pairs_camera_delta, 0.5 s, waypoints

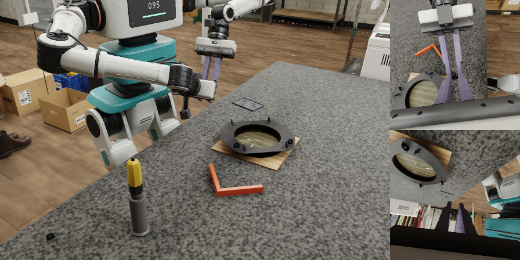R 34 -105 1127, 28 10 95, -94 -17 30, 21. L 40 -132 1135, -20 98 -5, -94 -17 29, 18. Base. Camera 1400, 0 -87 -49

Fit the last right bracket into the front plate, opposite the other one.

R: position x=-2 y=-1 z=-5 grip=+8 | L: position x=+0 y=+0 z=+0 rotation rx=+0.0 ry=+0.0 rz=-0.1 grip=-3 | base forward=+0 left=+0 turn_left=+0.0
